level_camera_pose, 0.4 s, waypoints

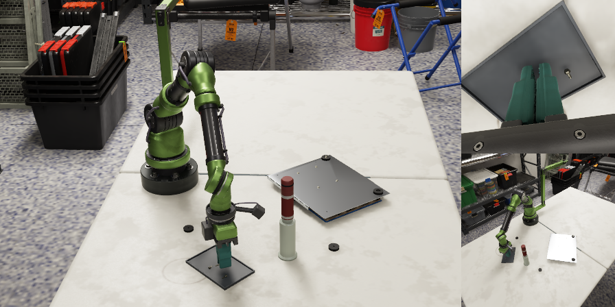R -57 992 1318, 1 100 1, 28 0 -96, 6. Camera 1019, -2 47 88, 100 4 0
R486748580501600501528500404006

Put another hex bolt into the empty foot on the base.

R502734613538591518525508404000
